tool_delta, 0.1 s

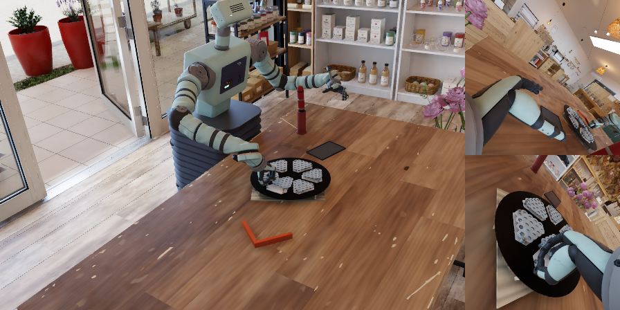R 65 967 1515, -3 100 -2, 80 4 60, 0, tips 14 33 90, 17 41 91, 6 37 54. L 416 852 2082, -60 3 -80, -80 -10 59, 81, tips 13 10 103, 18 -88 105, 4 -90 106. Base. Camera 1007, -3 48 88, 100 7 0

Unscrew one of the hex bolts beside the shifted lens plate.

R500501501500500483501t501503498i500498499m500500500 L500500500500500500500t500499500i500499500m500500500 B500500500
